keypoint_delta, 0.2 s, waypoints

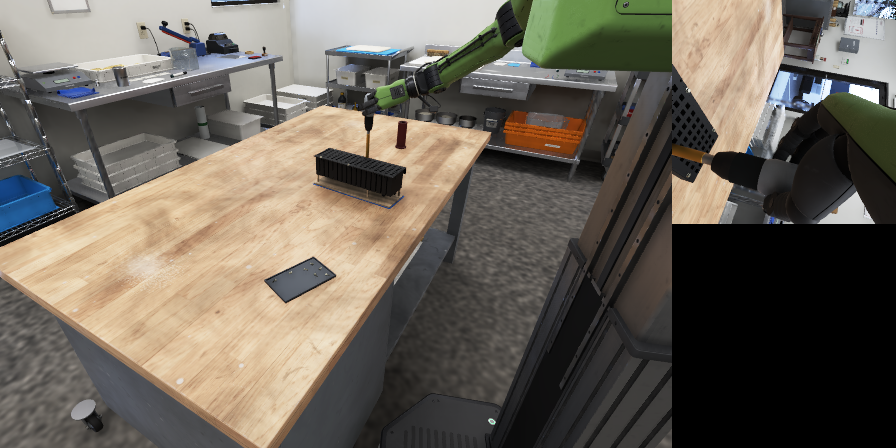R 106 333 1197, -56 48 68, -77 -1 -63, 27, tips 15 25 124, 23 68 125, 5 66 125, -10 43 56. Base. Camera 606, 0 54 84, 100 0 0

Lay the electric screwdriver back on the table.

R502498501486501489510501507t507535485i498482495m500485493r500500500 B500500500
